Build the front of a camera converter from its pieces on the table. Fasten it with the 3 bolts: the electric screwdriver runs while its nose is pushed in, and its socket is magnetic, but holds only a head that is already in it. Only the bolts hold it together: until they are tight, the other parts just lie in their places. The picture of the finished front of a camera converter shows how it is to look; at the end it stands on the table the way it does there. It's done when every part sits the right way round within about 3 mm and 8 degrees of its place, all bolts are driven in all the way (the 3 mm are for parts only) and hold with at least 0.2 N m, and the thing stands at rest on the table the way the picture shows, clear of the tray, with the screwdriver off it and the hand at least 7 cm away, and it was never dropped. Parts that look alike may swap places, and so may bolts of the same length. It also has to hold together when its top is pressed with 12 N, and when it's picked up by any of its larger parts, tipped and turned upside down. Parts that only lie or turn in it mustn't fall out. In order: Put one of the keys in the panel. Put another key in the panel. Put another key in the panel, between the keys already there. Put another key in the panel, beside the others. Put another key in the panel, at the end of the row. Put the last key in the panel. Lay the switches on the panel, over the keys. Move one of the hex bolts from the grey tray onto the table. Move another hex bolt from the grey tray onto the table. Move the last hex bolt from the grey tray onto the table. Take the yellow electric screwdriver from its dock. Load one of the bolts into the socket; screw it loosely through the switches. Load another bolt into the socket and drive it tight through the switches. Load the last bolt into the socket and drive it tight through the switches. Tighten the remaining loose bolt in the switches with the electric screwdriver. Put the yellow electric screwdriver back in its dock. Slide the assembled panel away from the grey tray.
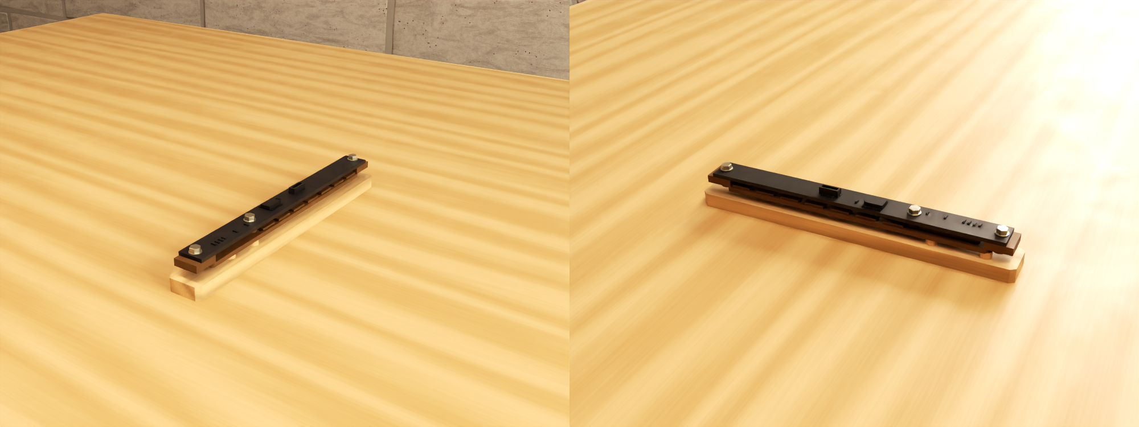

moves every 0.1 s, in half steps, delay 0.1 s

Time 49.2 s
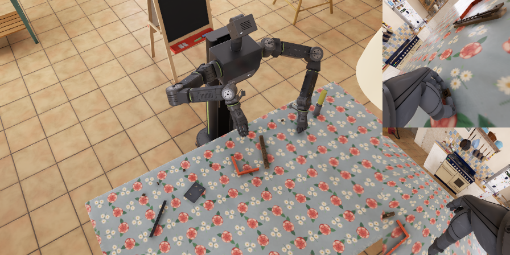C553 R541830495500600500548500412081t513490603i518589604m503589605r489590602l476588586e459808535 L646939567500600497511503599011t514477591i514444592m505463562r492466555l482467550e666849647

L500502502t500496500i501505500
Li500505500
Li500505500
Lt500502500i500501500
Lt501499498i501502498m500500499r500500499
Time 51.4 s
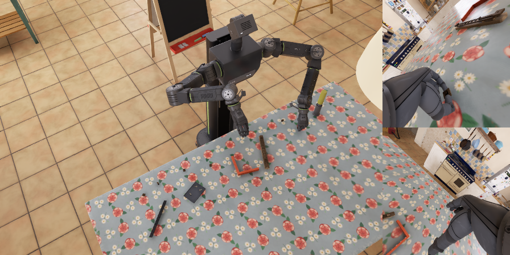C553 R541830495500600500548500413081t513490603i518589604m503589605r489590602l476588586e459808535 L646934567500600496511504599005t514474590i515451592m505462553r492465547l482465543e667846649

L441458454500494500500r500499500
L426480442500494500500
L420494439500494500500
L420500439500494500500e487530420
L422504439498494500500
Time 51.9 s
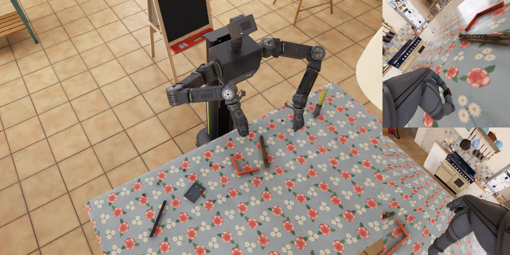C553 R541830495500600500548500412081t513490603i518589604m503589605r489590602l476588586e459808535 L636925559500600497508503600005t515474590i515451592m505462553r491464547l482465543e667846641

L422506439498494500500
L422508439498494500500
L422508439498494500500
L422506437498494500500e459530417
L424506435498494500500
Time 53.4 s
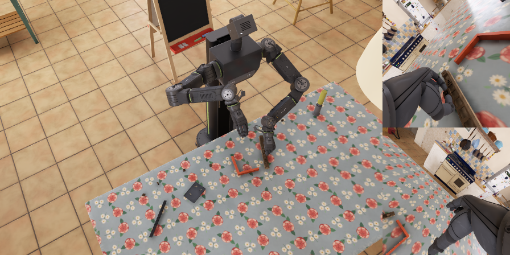C553 R541830495500600500548500412081t513490603i518589604m503589605r489590602l476588586e459808535 L586929520501600496495504600005t515474590i515451591m505462553r491464547l482465543e638863594

hold
L500498502
hold
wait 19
Lt500496499
hold
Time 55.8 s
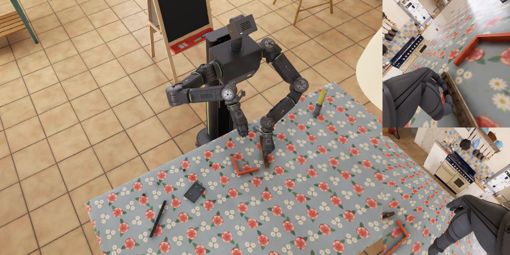C553 R541830495500600500548500412081t513490603i518589604m503589605r489590602l476588586e459808535 L585929519501600495495505600005t515474590i515451591m505462553r491464547l482465543e637864594

hold
hold
hold
Lt501495498
hold
hold
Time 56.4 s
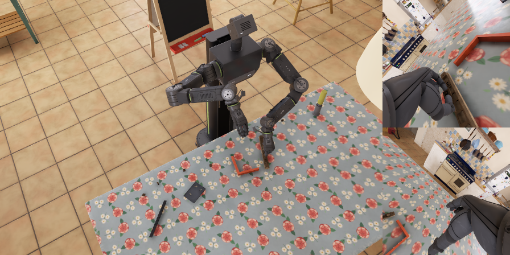C553 R541830495500600500548500412081t513490603i518589604m503589605r489590602l476588586e459808535 L586929519501600495495505600005t514474590i515451591m505462553r491464547l482465543e637864594

hold
hold
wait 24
L500502502
L502512500
L502518500
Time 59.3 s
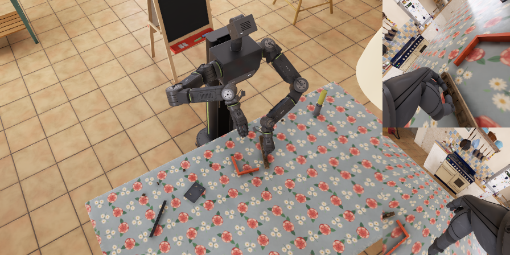C553 R541830495500600500548500412081t513490603i518589604m503589605r489590602l476588586e459808535 L585930519501600495495505600005t515474590i515451591m505462553r491464547l482465543e637864594

L502520502
L502516502e494502496
L502514502
L502510502
hold
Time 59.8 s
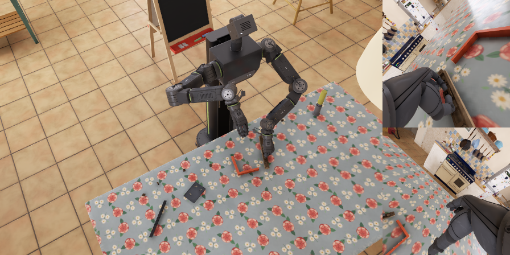C553 R541830495500600500548500412081t513490603i518589604m503589605r489590602l476588586e459808535 L586934518501600495495505600005t515474590i515451591m505462553r491464547l482465543e636865594

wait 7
L500500502
L500502502
hold
L502502502
hold
hold
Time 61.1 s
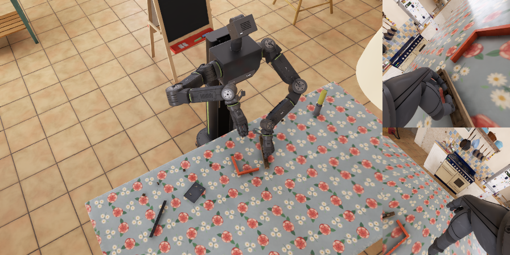C553 R541830495500600500548500412081t513490603i518589604m503589605r489590602l476588586e459808535 L586935518501600495495505600005t515474590i515451591m505462553r491464547l482465543e636866594

hold
hold
hold
Lt500496499
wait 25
L500500504
hold
L502498502
L504500500
hold
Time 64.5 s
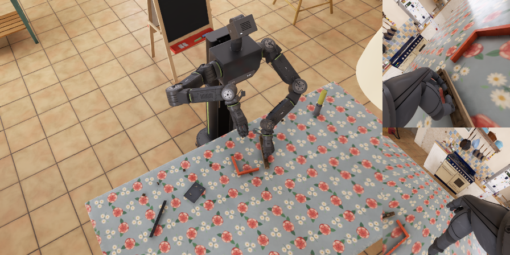C553 R541830495500600500548500413081t513490603i518589604m503589605r489590602l476588586e459808535 L586935518501600495495505600005t515474590i515451591m505462553r491464547l482465543e636866594

L504500502
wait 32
L500498502
L500496502
L502496502
hold
L502496502
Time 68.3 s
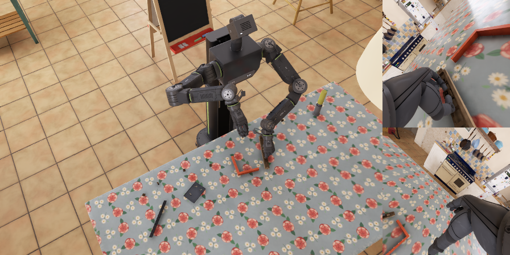C553 R541830495500600500548500413081t513490603i518589604m503589605r489590602l476588586e459808535 L586934518501600495495505600005t514474590i515451591m505462553r491464547l482465543e636865594

hold
hold
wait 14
Lt501495498
hold
hold
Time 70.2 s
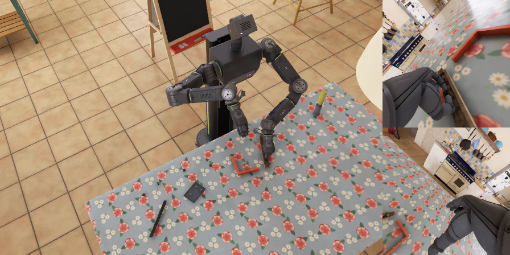C553 R541830495500600500548500412081t513490603i518589604m503589605r489590602l476588586e459808535 L587934518501600495495505600005t514474590i515451591m505462553r491464547l482465543e636865594

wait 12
L500500502
hold
hold
L500500502
hold
hold
hold
hold
hold
hold
hold
hold
hold
hold
Lt500498499i500502499
Lt499500500i500501500
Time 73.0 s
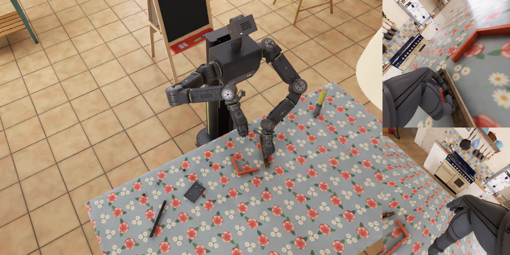C553 R541830495500600500548500412081t513490603i518589604m503589605r489590602l476588586e459808535 L586935518501600495495505600005t515474590i515451591m505462553r491464547l482465543e636865594

Lt500501500i500499500
Lt500502500i500498500
Lt500503500i500498500
Lt500503500i500497500
hold
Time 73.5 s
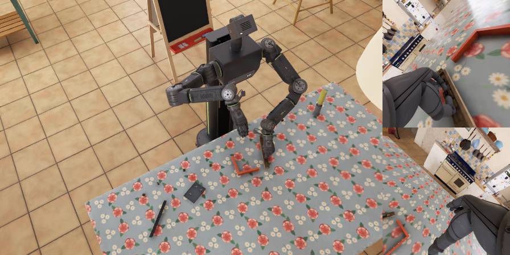C553 R541830495500600500548500412081t513490603i518589604m503589605r489590602l476588586e459808535 L586935518501600495495505600009t514477590i515449592m505462553r491464547l482465543e636865594

Lt500499500i499497500m500501504r500500503l500501501
Lt500499500m500502506r500502505l500502505
Lm500501507r500503505l500501504
Li500499500m500500505r500502504
Ll501500501
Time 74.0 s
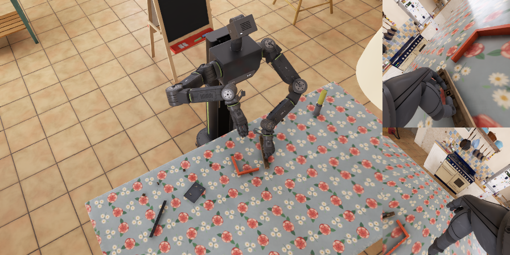C553 R541830495500600500548500412081t513490603i518589604m503589605r489590602l476588586e459808535 L586935518501600495495505600010t514477590i514445592m505464559r492466552l482467547e636865594

Lr500500502l500500501
Ll500500501
Ll500500501
hold
Ll501500501
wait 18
L500494504
L502484502
L510476502t500501500i500499500m500500501l500501501
L530474503r500500501
